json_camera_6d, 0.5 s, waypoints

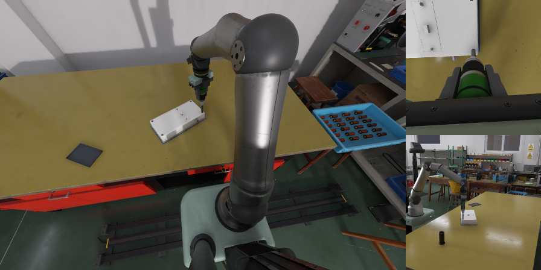R -6 -204 698, 1 55 83, 76 -55 35, 37. Base. Camera 644, 0 -55 -83
{"arm": {"position": [-0.006, -0.204, 0.698], "rotation": [-0.652, -0.627, 0.426, 0.758, -0.549, 0.352], "gripper": 0.037}, "base": [0.000, 0.000, 0.000]}

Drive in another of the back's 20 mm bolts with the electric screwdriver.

{"arm": {"position": [-0.016, -0.215, 0.677], "rotation": [-0.669, -0.617, 0.415, 0.743, -0.557, 0.370], "gripper": 0.001}, "base": [0.000, 0.000, 0.000]}
